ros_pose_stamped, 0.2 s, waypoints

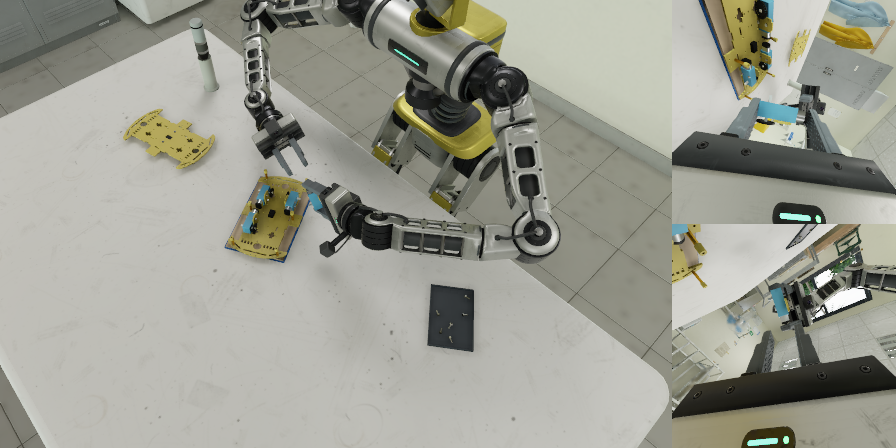R 397 -47 928, 22 97 -8, -92 24 30, 30. L 414 40 908, 2 -94 -34, 13 -33 93, 63. Base. Camera 858 651 1822, -38 -46 -80, -76 65 -1
right_pose: {position: {x: 0.3971, y: -0.0467, z: 0.9284}, orientation: {x: -0.364, y: 0.640, z: 0.498, w: 0.459}}
right_gripper: {position: 0.0300}
left_pose: {position: {x: 0.4135, y: 0.0398, z: 0.9076}, orientation: {x: 0.816, y: 0.058, z: -0.029, w: 0.575}}
left_gripper: {position: 0.0634}
base: {forward: 0.0000, left: 0.0000, turn_left: 0.000}

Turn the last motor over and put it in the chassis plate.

right_pose: {position: {x: 0.3968, y: -0.0471, z: 0.9282}, orientation: {x: -0.364, y: 0.642, z: 0.495, w: 0.458}}
left_pose: {position: {x: 0.4180, y: 0.0194, z: 0.9157}, orientation: {x: 0.754, y: 0.142, z: -0.028, w: 0.641}}
left_gripper: {position: 0.0534}
base: {forward: 0.0001, left: 0.0000, turn_left: -0.001}
